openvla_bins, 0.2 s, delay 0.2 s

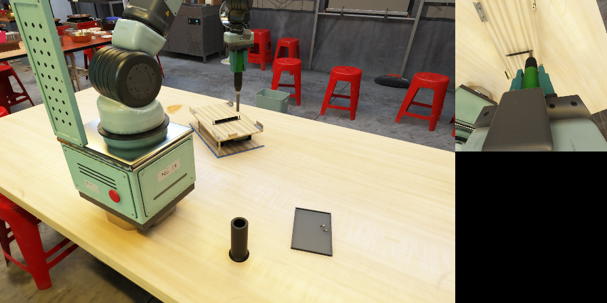R 39 -304 1106, 0 85 53, 90 -23 36, 30. Camera 579, -1 -86 -51

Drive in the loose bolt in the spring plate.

129 128 128 128 128 128 0
